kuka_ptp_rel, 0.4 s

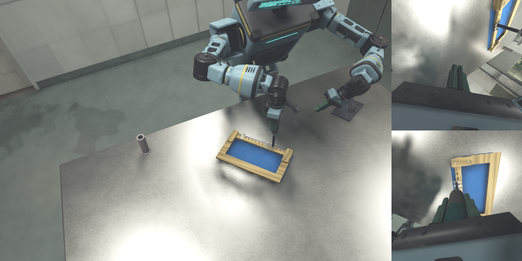R joints 141 42 -109 94 105 -83 3, 553 -237 176, 1 1 -100, 73 -69 1, 36. L joints 100 33 -76 92 113 -69 38, 487 33 85, -28 -66 -69, -8 -71 70, 2. Torso joints 355. Base. Camera 1320 -745 1197, -65 14 -75, 33 93 -12

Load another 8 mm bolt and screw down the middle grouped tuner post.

R: PTP_REL {A1 -0.17, A2 -0.08, A3 -0.03, A4 -0.05, A5 -0.10, A6 0.15, A7 0.03}
R: GRIP(0.0)
L: PTP_REL {A1 -1.56, A2 -6.91, A3 -0.87, A4 -6.96, A5 10.35, A6 6.48, A7 32.58}
L: GRIP(0.3)
